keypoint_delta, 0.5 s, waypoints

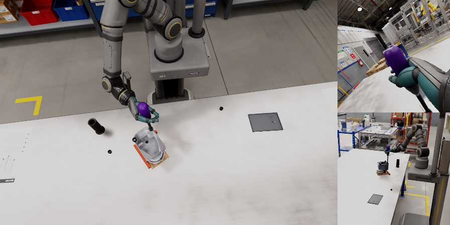R -69 596 302, 97 19 -12, -12 -2 -99, 0, tips 14 43 101, 18 66 105, 3 44 105. Base. Camera 870, -4 89 46, 100 4 0

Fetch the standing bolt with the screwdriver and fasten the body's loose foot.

R500495500500502500500502500t498505498i500499500m501497498 B500499500
